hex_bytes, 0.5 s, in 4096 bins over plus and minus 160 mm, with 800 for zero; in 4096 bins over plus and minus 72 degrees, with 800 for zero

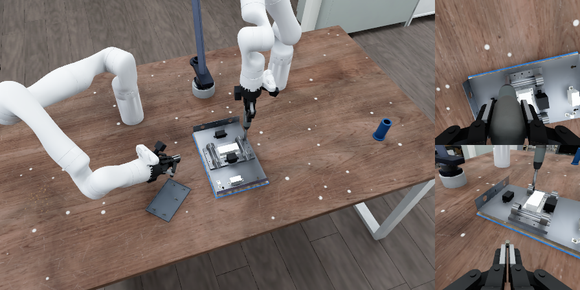R -139 1007 731, 59 49 64, 73 0 -68, 2. L 121 919 875, 1 100 0, 9 0 -100, 34. Camera 1096, 1 78 62, 100 -1 0

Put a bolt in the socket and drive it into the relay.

800800800800800800FFF8028026A4800800800FF4
